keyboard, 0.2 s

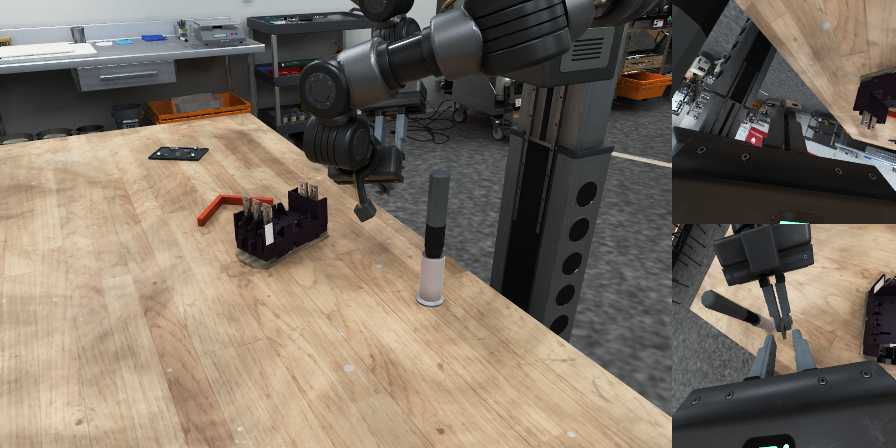R 91 318 928, -10 79 -61, -91 18 37, 24. L 84 362 889, 40 59 70, -91 18 37, 4. Base. Camera 540, 0 44 90, 100 1 0

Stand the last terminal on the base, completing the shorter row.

R> f2 s2 L> x4
